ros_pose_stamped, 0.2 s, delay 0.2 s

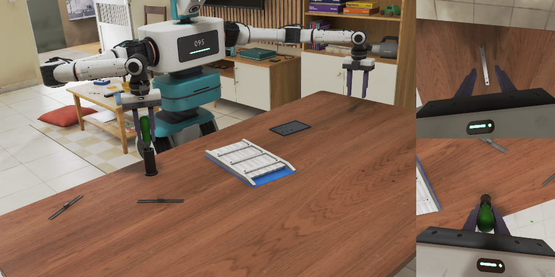R 285 -370 135, 0 0 -100, -50 -86 0, 35. L 442 648 64, -1 0 -100, 97 23 -1, 55. Base. Camera 1553 -1097 722, -73 57 -39, 64 77 -7
right_pose: {position: {x: 0.2854, y: -0.3695, z: 0.1352}, orientation: {x: 0.965, y: -0.260, z: 0.000, w: 0.000}}
right_gripper: {position: 0.0346}
left_pose: {position: {x: 0.4425, y: 0.6480, z: 0.0644}, orientation: {x: -0.620, y: -0.785, z: 0.003, w: 0.001}}
left_gripper: {position: 0.0554}
base: {forward: 0.0000, left: 0.0000, turn_left: 0.000}

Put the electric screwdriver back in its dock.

right_pose: {position: {x: 0.2844, y: -0.3698, z: 0.1197}, orientation: {x: 0.965, y: -0.261, z: 0.001, w: 0.000}}
right_gripper: {position: 0.0000}
left_pose: {position: {x: 0.4422, y: 0.6480, z: 0.0642}, orientation: {x: -0.620, y: -0.785, z: 0.003, w: 0.001}}
base: {forward: -0.0001, left: 0.0000, turn_left: 0.000}
